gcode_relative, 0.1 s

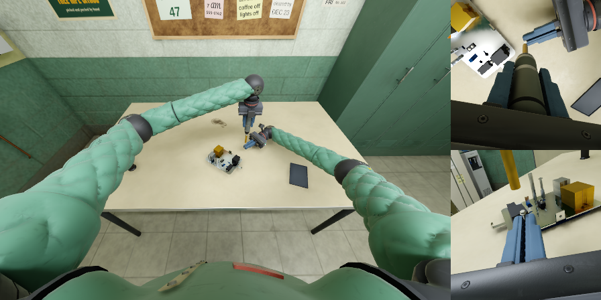R 776 -136 63, -58 82 -5, 82 58 0, 2. L 773 -128 238, 3 0 -100, 0 -100 0, 29. Base. Head -1 47. Camera 146 -4 732, 67 -1 -74, -1 -100 0

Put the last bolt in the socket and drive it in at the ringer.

T1 G91 G1 X0.0 Y0.0 Z0.0 A0.0 B0.0 C0.0 S5.3
T2 G91 G1 X0.2 Y-0.5 Z-5.2 A0.0 B0.0 C0.0 S0.2
